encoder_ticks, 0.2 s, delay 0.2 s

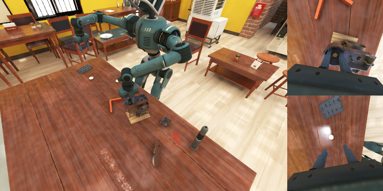R joints 106 62 -98 96 -82 95 116, 469 -341 277, 0 0 -100, -99 -14 0, 52. L joints 108 50 -125 92 -78 70 -68, 495 304 163, 0 1 -100, -97 25 0, 26. Torso joints 399. Base. Camera 806 777 766, -48 -53 -70, -74 67 1
3250,2748,934,3137,1116,3131,3369,52,3282,2612,630,3089,1159,2845,1270,26,399,0,0,2048

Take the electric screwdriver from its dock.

3250,2748,934,3137,1116,3131,3369,52,3292,2615,635,3091,1164,2859,1268,21,399,0,0,2048
